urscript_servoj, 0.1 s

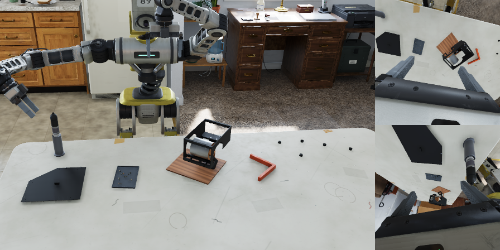R joints 60 80 -47 71 -59 97 -108, 417 -461 273, 15 62 -77, -95 -13 -29, 110. L joints 130 18 -86 73 -56 115 -115, 397 68 507, 0 0 -100, 0 100 0, 110. Torso joints 407. Base. Camera 1887 -4 1037, -86 10 -49, 10 99 3
servoj([1.0557, 1.3985, -0.8204, 1.2446, -1.0353, 1.7012, -1.8896]) # right
rq_move(0) # right
servoj([2.2606, 0.3081, -1.4943, 1.2756, -0.9799, 2.0016, -2.0135]) # left
rq_move(0) # left
set_torso([0.407])
set_base([0.000, 0.000, 0.0000])

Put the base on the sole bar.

servoj([1.2763, 1.2889, -1.0987, 1.2078, -1.0576, 1.6553, -1.7946]) # right
servoj([2.2587, 0.3070, -1.4917, 1.2747, -0.9817, 2.0028, -2.0118]) # left
set_base([0.000, 0.000, 0.0002])
